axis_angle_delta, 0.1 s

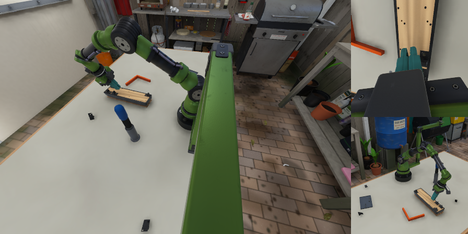R 482 -70 89, -17 -32 -93, -9 95 -31, 5. Camera -3 427 540, 14 -60 -78, -97 -23 0

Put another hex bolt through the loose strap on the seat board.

position: 2.0 -1.0 0.0; rotation: 0.45 -0.63 -0.64 15.4; gripper: 0.0
